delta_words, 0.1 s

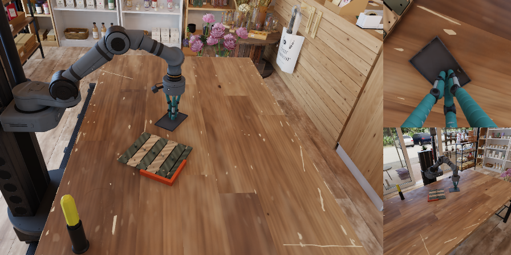R -40 787 1135, 0 100 0, -91 0 41, 9. Base. Camera 802, 4 60 80, 100 -6 0

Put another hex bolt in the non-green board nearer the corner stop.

R up 2 away 1 close 2 B500500500
